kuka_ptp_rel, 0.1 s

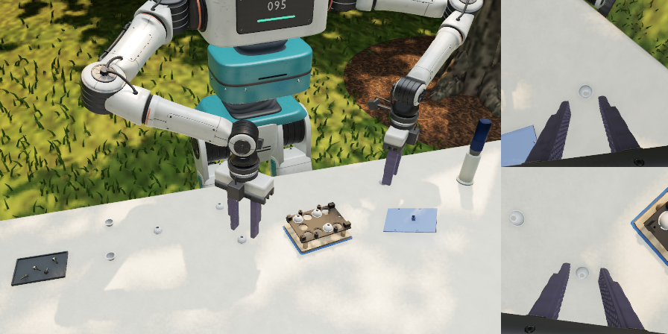R joints 77 42 -103 105 -106 72 -63, 418 -184 37, 0 0 -100, 78 63 0, 44. L joints 85 58 -116 117 -107 65 -78, 365 263 37, 0 0 -100, -63 78 0, 44. Torso joints 389. Base. Camera 1190 -456 831, -75 28 -60, 35 94 0

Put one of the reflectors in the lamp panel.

R: GRIP(31.2)
